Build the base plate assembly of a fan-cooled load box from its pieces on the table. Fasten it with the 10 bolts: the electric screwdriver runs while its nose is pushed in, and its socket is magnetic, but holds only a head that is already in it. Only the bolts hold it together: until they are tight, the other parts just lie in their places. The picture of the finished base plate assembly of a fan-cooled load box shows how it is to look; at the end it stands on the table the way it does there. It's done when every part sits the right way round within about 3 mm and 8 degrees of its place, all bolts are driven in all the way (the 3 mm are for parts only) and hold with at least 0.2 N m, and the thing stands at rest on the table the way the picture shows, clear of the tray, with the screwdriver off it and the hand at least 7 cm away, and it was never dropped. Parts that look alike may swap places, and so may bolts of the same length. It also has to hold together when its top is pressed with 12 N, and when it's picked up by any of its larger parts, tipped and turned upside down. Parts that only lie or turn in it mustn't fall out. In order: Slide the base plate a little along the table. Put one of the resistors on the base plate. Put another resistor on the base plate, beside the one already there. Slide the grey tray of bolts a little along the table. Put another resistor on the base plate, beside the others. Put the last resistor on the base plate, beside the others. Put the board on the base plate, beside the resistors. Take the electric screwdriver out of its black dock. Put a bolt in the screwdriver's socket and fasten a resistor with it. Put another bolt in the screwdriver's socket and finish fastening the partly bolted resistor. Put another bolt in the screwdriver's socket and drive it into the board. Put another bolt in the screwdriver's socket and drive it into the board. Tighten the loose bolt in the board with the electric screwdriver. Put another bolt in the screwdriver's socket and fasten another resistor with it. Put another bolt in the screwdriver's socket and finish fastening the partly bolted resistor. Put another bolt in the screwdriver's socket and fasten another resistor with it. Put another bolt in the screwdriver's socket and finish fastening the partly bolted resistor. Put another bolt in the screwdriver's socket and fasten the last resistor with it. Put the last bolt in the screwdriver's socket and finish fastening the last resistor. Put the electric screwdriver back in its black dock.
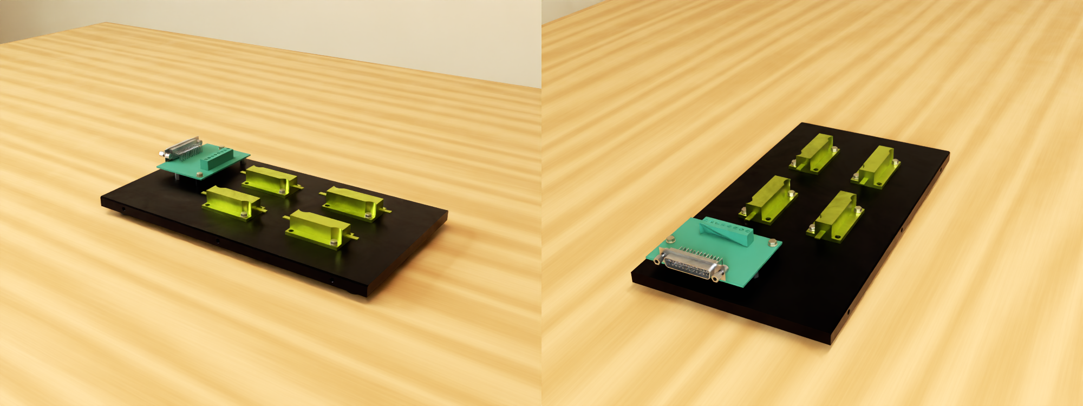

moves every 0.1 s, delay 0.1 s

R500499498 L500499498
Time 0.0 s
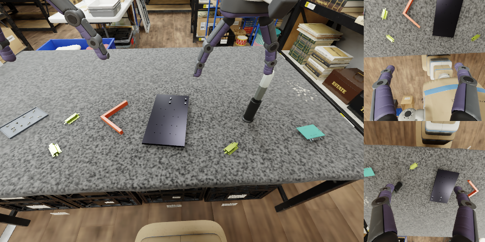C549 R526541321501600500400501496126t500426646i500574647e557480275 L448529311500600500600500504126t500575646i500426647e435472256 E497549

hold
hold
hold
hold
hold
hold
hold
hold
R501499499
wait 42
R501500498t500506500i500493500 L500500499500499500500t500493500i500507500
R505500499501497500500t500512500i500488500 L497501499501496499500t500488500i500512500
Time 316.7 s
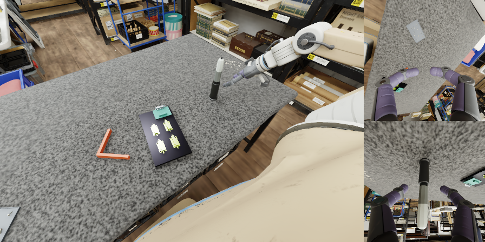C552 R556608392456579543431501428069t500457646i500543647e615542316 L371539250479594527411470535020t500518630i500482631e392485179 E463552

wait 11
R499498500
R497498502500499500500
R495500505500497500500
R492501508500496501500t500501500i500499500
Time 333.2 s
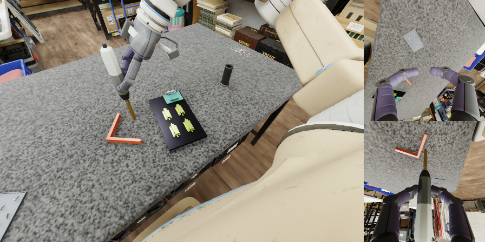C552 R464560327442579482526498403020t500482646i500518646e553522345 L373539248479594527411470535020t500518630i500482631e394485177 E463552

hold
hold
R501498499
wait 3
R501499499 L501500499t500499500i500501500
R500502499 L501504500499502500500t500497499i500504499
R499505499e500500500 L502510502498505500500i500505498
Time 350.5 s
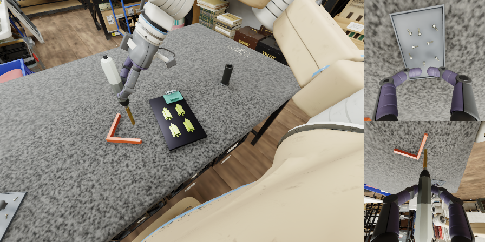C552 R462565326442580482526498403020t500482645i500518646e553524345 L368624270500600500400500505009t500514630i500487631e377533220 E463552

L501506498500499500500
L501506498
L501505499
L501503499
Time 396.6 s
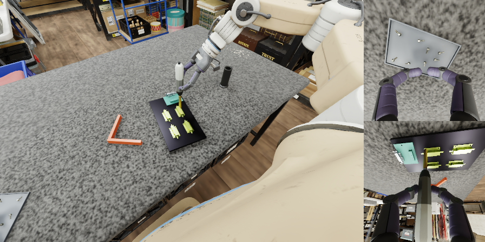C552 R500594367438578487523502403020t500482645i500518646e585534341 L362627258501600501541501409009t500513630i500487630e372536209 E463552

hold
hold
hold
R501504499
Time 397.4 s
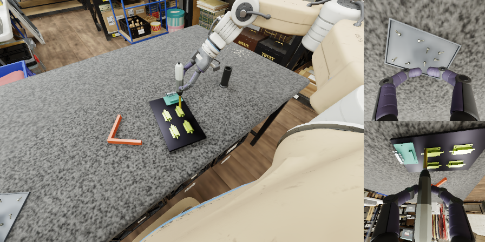C552 R500594368438578487523502403020t500482645i500518646e584534341 L362627258501600501541501409009t500513630i500487630e372536209 E463552

hold
R501504499
hold
hold
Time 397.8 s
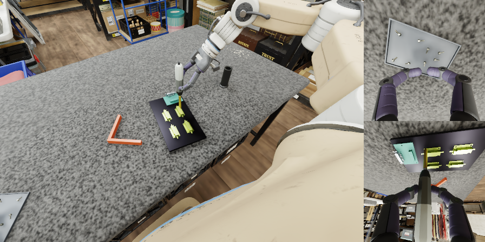C552 R500594368438578487523502403020t500482645i500518645e584534341 L362627258501600501541501409009t500513630i500487630e372536209 E463552

R502503498
hold
hold
R501504498
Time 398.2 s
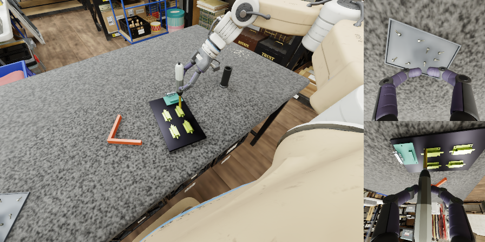C552 R500594368438578487523502403020t500481646i500518645e585534341 L362627258501600501541501409009t500513630i500487630e372536209 E463552

Ri500457472
R501503498t500534481i500456471
R501503498499500499500
hold
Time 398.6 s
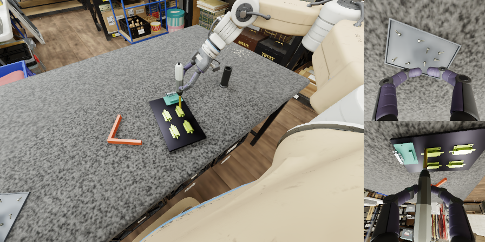C552 R500594368438578487523502403020t500482646i500518645e585535341 L362627258501600501541501409009t500513630i500487630e372536209 E463552

hold
hold
L501501499
R501501499 L501503499500499500500
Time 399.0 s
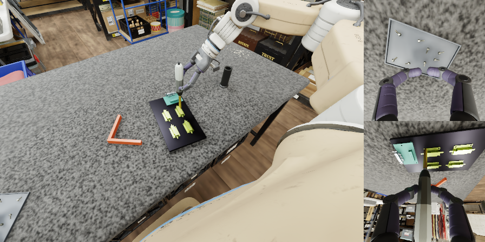C552 R500594367438578487523501403020t500482646i500518645e584534341 L362627258501600501541501409009t500513630i500487630e372536209 E463552

R501497499 L501505499
R500494500 L501507500500498500500
R500491499 L501507499
R500487499 L500504499
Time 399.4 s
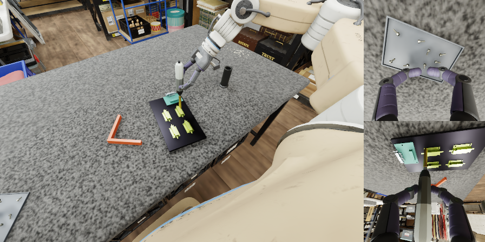C552 R500593368439578486523501403020t500482646i500518645e584534341 L362630258501600501543500410009t500513630i500487630e372538209 E463552

R500485498 L500502498
R500489498
R500493498
hold
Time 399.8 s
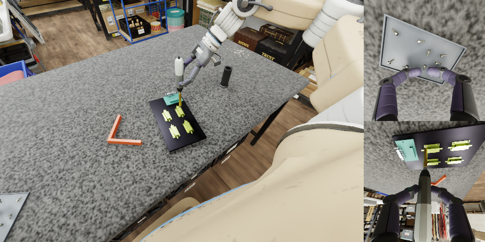C552 R500589367439578486523501403020t500482646i500518645e584532340 L362632258501600501543500410009t500513630i500487630e372539209 E463552

hold
R500498499
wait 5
L501500499
L501502499
L500503499
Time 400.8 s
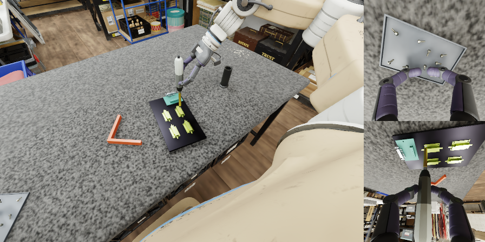C552 R500588367439578486523501403020t500482646i500518645e584532340 L362632258501600501543500410009t500513630i500487630e372539209 E463552

L500503499
L501503499
L500499499
L500498499
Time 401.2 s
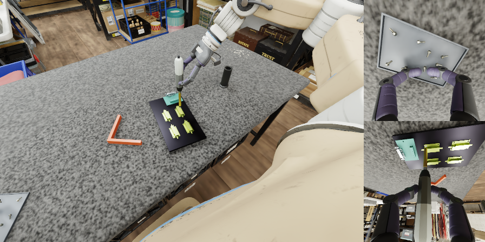C552 R500588367439578486523501403020t500482646i500518645e584532341 L362633258501600501543500410009t500513629i500487630e372540209 E463552

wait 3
Lt500501500
hold
L501499499t500495500i500504500
Lt500495500
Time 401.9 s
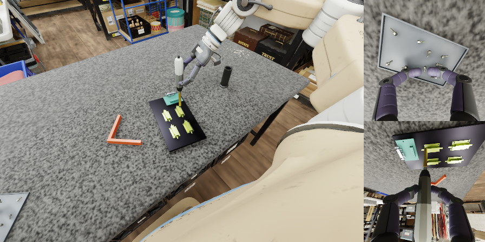C552 R500588367439578486523501403020t500482646i500518645e584532340 L362633258501600501543500410009t500514630i500487630e372540209 E463552

Lt500495500i500504500
Lt500496500i500505500
hold
Lt500501500i500501500
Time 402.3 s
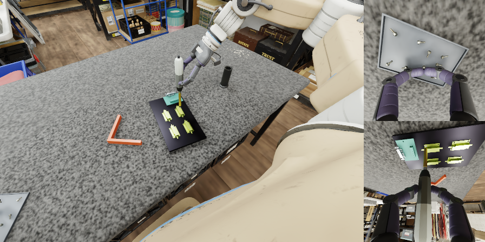C552 R500588367439578486523501403020t500482646i500518645e584532340 L362633258501600501543500410000t500507630i500493630e372540209 E463552

L500500499t500498498i500505497
hold
Lt500497498
Li500506497
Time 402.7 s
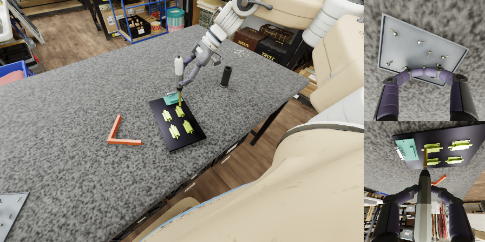C552 R500588367439578486523501403020t500482646i500518645e584532340 L362633258501600501543500410000t500507630i500493630e372540209 E463552

L501500498t500496498
Ri500456471 Li500507496
Rt500534480 Lt500495497i500508495
L500500499i500509495
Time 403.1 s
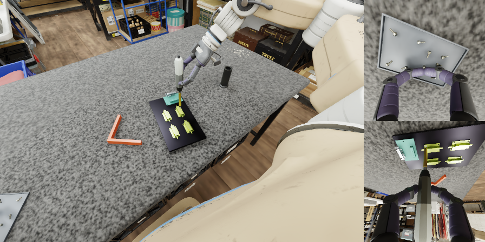C552 R499588367439578486523501403020t500482646i500518645e584532340 L362633258501600501543501410000t500507630i500493630e372540209 E463552

Lt500494497
Rt500534481 Lt500494496i500510494
Ri500455471 Lt500493496i500511494
Li500512493
Lt500492495
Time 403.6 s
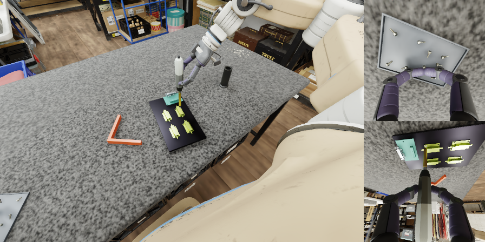C552 R499588367439578486523501403020t500482645i500519646e583532341 L362633258501600501543500410000t500507629i500493630e372540209 E463552

Li500513492
hold
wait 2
Le502531496
L501498499
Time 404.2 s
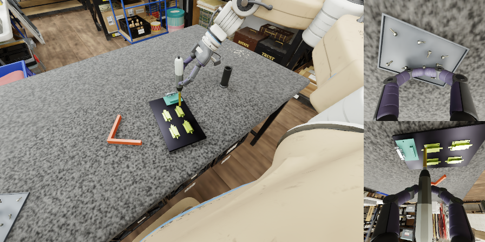C552 R499588367439578486523501403020t500482645i500519646e583532341 L362633258500600501543501410000t500507630i500494630e372540209 E463552

L501496495
L501491497e500494502
L500486498
L500484499e499485502
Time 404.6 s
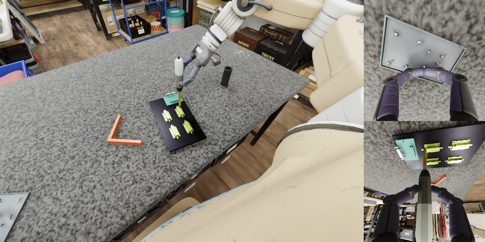C552 R499589367439578486523501403020t500482645i500519646e584532340 L362631258500600501543501410000t500507630i500494630e373546207 E463552

L501487499
L501491498
hold
hold
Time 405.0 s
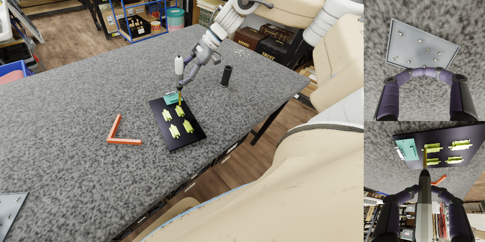C552 R500587367439578486523501403020t500482645i500519646e584532340 L362625258500600501543501410000t500507630i500494630e372541207 E463552

hold
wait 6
R498496498499502499500 L502498500
R493494498497505499500 L505497502501499500500e501495505
R486492496493510497500 L510497507501498499500
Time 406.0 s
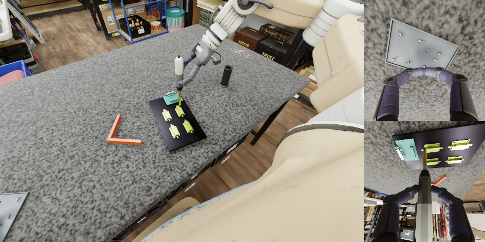C552 R499587367439578486522500402020t500482645i500519646e583532341 L362626258501600501543500410000t500507630i500494630e372541207 E463552

R480491495489516495500 L517497511502498497500e503493511
R472492493485522493500 L526499517502498496500e503492514
R465492491481529491500 L534498523503497495500e505491518
R464498489478533489500 L540500526503496494500
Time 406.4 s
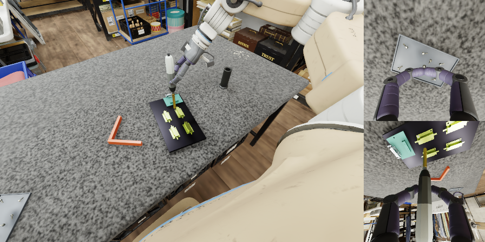C552 R490586366441580487499484401020t500482645i500519646e576531343 L370626264504600503546501411000t500507630i500494630e373539211 E463552

R462499489477535489500 L543499529505495494500
R466508488476536489500 L545504527504495493500e508508520
R468511486475537489500 L547503529505495493500
R474513483475537489500e465504500 L545502528505495493500
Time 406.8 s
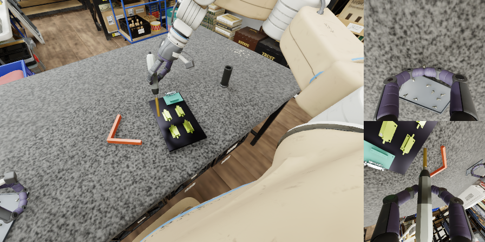C552 R475586361449585487449457425020t500482645i500519646e559530346 L388626275512599509552501415000t500507630i500494630e376538218 E463552

R478515479475537489500e471503498 L544501527504496494500
R481516474475537489500 L540503524504496494500e513515520
R483516470475537489500 L534506521504497495500
R485516466476536489500e484514498 L523510513503497496500
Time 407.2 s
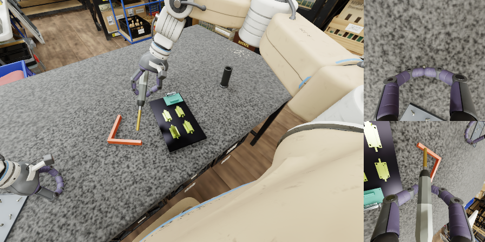C552 R464594353454587481415451482020t500482645i500519646e546534346 L407629288520597515557501418000t500507630i500494630e380544226 E463552

R486515461476536489500 L515509509
R487516458476535489500 L509507504501499499500i500513491
R488518457477533490500 L504504501501500499500
R488521458480530491500 L501503499
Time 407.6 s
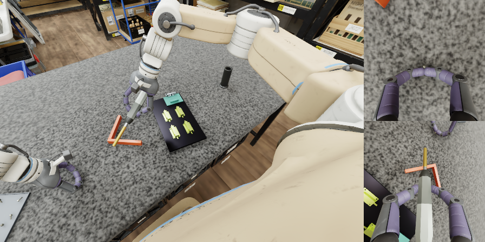C552 R458602338456586473415470542020t500482645i500519646e541541345 L414633292523596518560500420000t500507630i500494630e383549230 E463552

R487522461483525492500
R487521468487519494500
R487520473491513496500i500455470 L500498499
R488517479495508498500
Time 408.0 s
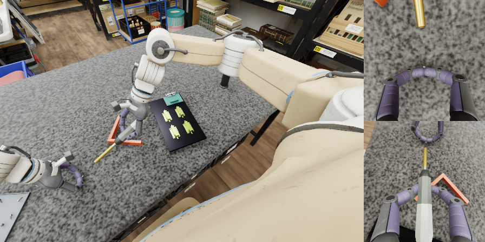C552 R451612322456584468435494576020t500482645i500519646e536553342 L414634292524595519560500420000t500507630i500494630e383550230 E463552

R488513485497504499500
R492508491
R495504495500500501500
R498501497
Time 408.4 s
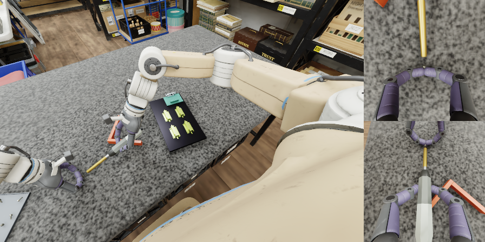C552 R446619316455583467441500581020t500482645i500519646e532558339 L414634292524595519560500420000t500507630i500494630e383550230 E463552

hold
R501498499
hold
hold
hold
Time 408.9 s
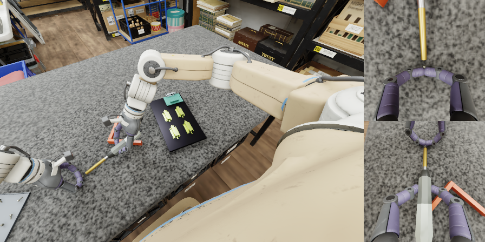C552 R445619315454583467441500581020t500482645i500519646e531559339 L414634292524595519560500420000t500507630i500494630e383550230 E463552

L501499499
L501500499
hold
L500500499
L500501499
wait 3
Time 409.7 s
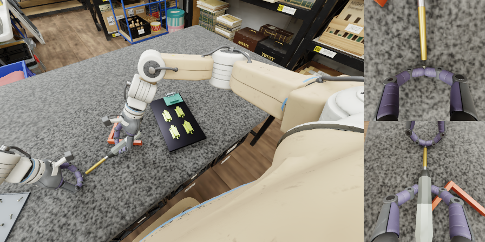C552 R445619315454583467441500581020t500482645i500519646e531559339 L414634293524595519560501420000t500507629i500494630e383550230 E463552

hold
hold
Le502513500
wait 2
L501500499
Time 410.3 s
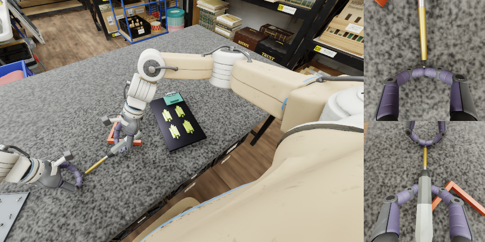C552 R445619315454583467441500581020t500482645i500519646e531559339 L414634293524595519560501420000t500507629i500494630e383552229 E463552

hold
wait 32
R500500498
R499503496
R499504495t500533481
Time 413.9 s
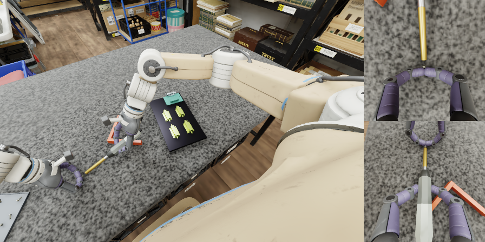C552 R445619315454583467441500581020t500482645i500519646e531559339 L414634293524595519560501420000t500507629i500494630e383552229 E463552

R499502496 L500499499
R498501497
R498500498 L501500499
R498499497
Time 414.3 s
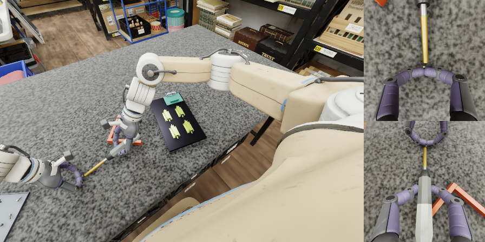C552 R444621313454583467441500581020t500482645i500519646e530560338 L414634293524595519560500420000t500507629i500494630e383552229 E463552

R498499497
R497499497
R497498497 Lt500493496
R496498496 L501499499
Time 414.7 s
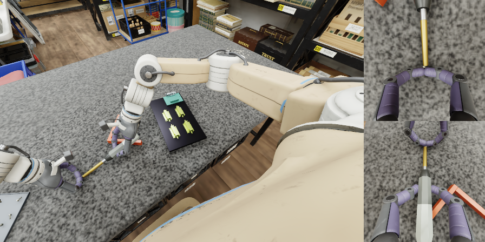C552 R443622313455583467441500581020t500482645i500519646e529560338 L414634292524595519560501420000t500507629i500494630e383552229 E463552

R496498495
R496498495 L502500500
R496498495
R496499495
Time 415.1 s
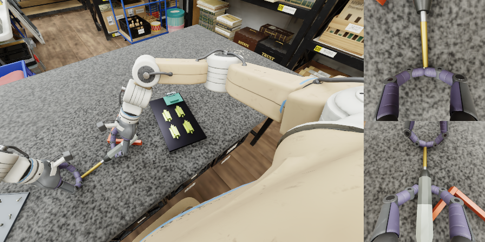C552 R442622312455583467441500581020t500482645i500519646e528560337 L414634292524595518560501420000t500507629i500494630e383552229 E463552

R495498494
R495498494
R496498495
R497499495
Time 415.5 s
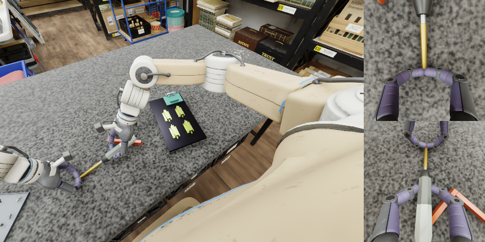C552 R441622311455583467441500581020t500482645i500519646e526560337 L413634292524595518560501420000t500507629i500494630e383552229 E463552

Lt500494497i500511493
R498498496 Lt500496498i500509494
Lt500498500i500506496
R500498497 Lt500499501i500505497
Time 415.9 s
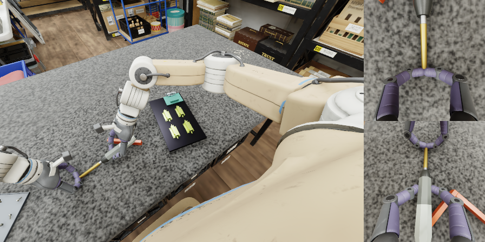C552 R441622311455583467441500581020t500482645i500519646e526560337 L413634292524595518560500420000t500506629i500494630e383552229 E463552

R502498499 L505499501
R503498500
R504498501
R504498501
